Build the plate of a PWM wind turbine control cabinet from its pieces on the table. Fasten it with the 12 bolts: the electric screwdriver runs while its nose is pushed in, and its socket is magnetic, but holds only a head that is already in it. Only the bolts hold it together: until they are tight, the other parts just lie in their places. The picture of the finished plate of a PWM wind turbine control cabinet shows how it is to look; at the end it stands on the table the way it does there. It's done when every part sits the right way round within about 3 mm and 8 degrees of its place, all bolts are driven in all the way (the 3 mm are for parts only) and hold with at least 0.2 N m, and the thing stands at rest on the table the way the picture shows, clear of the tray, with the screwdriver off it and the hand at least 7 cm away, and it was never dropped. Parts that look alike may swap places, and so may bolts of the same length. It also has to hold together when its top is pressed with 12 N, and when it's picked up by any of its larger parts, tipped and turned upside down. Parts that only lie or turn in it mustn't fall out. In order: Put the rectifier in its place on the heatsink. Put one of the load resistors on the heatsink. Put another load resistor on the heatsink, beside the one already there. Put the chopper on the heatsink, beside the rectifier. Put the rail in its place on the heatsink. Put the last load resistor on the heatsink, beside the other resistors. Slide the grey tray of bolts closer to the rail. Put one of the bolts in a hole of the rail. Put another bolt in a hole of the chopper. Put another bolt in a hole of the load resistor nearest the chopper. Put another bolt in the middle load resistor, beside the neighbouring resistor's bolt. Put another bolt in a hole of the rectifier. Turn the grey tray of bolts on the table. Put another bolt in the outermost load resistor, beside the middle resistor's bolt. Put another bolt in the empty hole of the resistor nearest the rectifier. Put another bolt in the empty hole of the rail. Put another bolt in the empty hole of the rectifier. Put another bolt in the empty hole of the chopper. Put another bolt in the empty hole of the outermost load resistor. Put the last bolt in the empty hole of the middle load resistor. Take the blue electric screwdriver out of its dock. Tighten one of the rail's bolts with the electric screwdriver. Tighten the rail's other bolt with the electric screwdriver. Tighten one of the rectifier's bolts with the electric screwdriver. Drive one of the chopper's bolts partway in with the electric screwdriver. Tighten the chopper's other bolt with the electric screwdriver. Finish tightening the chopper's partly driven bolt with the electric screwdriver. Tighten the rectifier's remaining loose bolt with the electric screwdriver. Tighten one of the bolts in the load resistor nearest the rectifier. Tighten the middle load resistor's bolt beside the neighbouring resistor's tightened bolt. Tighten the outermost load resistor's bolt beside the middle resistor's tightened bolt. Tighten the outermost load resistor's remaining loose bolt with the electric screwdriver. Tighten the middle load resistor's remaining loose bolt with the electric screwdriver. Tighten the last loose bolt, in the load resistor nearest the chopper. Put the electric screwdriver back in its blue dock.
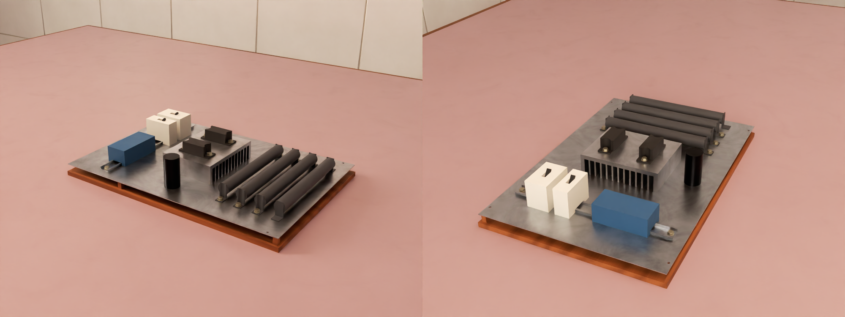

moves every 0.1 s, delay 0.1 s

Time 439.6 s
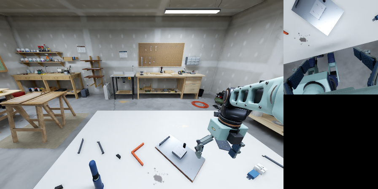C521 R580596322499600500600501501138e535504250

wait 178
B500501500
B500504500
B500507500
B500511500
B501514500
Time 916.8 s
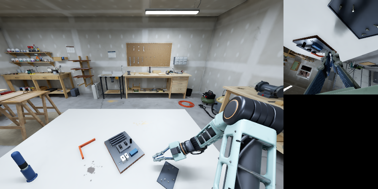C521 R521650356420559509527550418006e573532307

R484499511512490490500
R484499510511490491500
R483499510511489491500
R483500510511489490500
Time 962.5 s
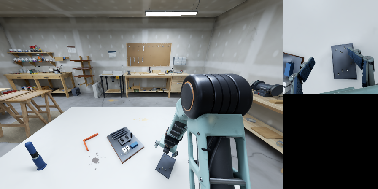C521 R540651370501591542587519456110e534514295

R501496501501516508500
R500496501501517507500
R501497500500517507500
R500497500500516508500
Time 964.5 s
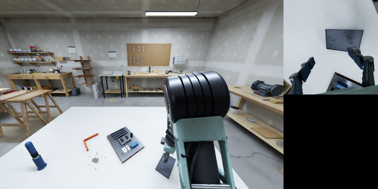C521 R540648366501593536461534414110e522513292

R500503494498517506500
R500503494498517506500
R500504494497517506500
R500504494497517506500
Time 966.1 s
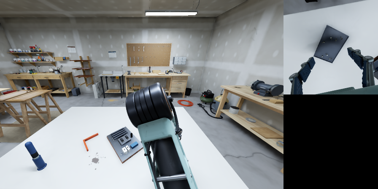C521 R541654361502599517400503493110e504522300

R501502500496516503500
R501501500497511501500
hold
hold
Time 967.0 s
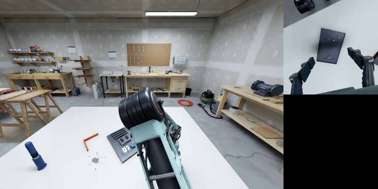C521 R541655361502599511401500514110e499527303

R500503500496517502500
R501503500496518501500
R501505500496517501500
R500506499496515501500
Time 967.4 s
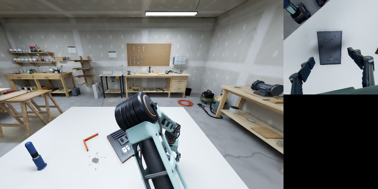C521 R542655361502600505408500539110e495531306

R501507500497512501500
R500507500498509500500
R500506500499505500500
R500503501500502500500
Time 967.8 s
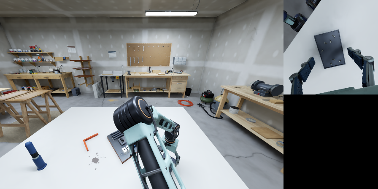C521 R542658361501600500417501556110e493536310

hold
R500501500
hold
hold
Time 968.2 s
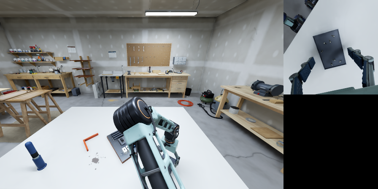C521 R542659361501600500418501558110e493537310

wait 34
R500501500
R500504500
R500508500499500500500
R500512501
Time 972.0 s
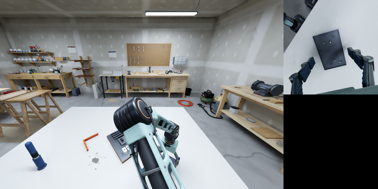C521 R542661361501600500418501557110e493537311

R501515501
R501515500
R500513499
R500511499
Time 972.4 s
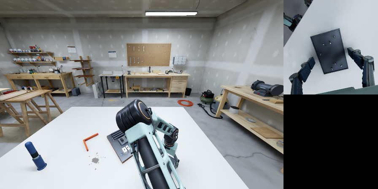C521 R542667361501600499418502557110e493541314

R500509500
R500506500
hold
R500501500
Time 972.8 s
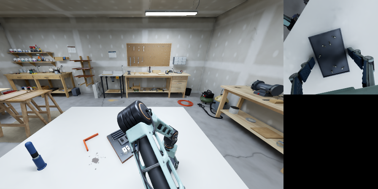C521 R542670361501600499418502557110e494543316

R500500500500500501476
hold
hold
hold
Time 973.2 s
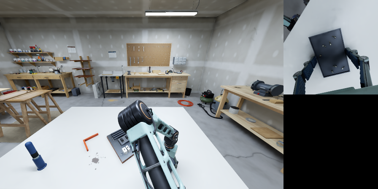C521 R542670361501600499418501558096e494543317

hold
hold
hold
hold
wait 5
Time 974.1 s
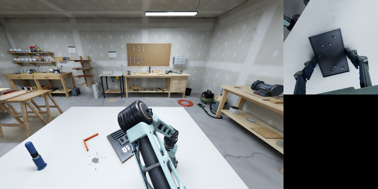C521 R542670361501600499418501558096e494542317

R500500500
R500498500
R500496500
R500495500
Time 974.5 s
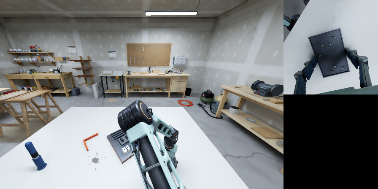C521 R542670361501600499418501558096e494542316

R500494501500500500500
R500493501
R500491501500499500500
R501493501500498500500
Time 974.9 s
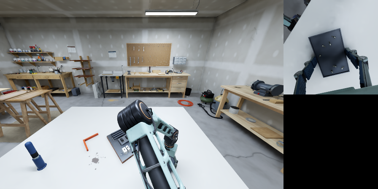C521 R542668361501600499418501557096e494541315

R502495502500496500500
R503497502500494500500
R504497504500492500500
R505497505500491500500
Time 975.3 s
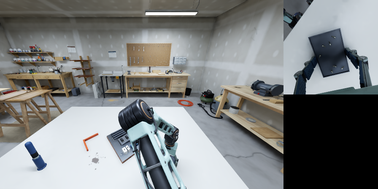C521 R543668362501600498414502551096e495541316

R506498505500489500500e504502504
R507498505501487500500
R508497507501485500500
R508496507500484500500
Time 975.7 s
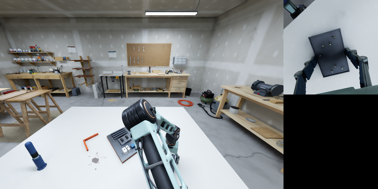C521 R546668364501600499406501534096e497542318

R508497508500484500500
R509497508501484500500
R509497508501483500500
R508496508500483500500
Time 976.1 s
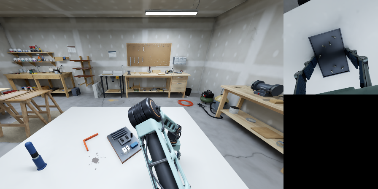C521 R550668368501600500400501505096e503542321

R508497508500484500500
R508497507500484500500
R508497507501484500500
R507497507501485500500
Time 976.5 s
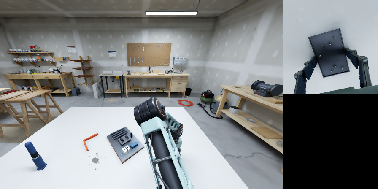C521 R552668371501600499402501483096e506542322

R507497506500488500500
R506497505500490500500
R505497504500491500500
R503497503501493500500
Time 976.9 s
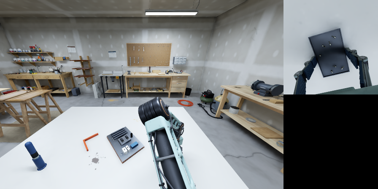C521 R555668374501600500406501465096e510542324

R502497501501495500500
R501497501500496500500
hold
R500499500
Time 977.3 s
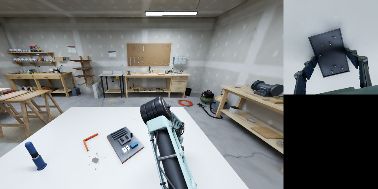C521 R556668375501600500409501458096e512542324

R500499499
R500499499
R501499500
R501499500
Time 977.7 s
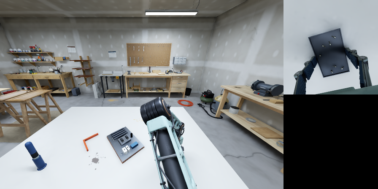C521 R556669375501600500409501458096e512543325

R500499500
hold
R500499500
hold
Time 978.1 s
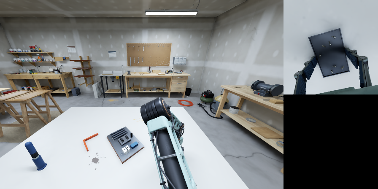C521 R556669375501600500409501458096e512543325

R500498500
R500501500500500500514
hold
hold
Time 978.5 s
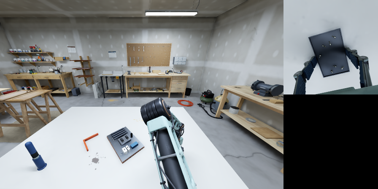C521 R556670375501600500409501458109e512544326

hold
hold
hold
hold
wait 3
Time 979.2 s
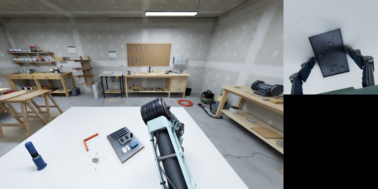C521 R556670375501600500409501458110e512544326

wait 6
R500498500
R500497500
R500495500
R500492500
R500489499500499500500
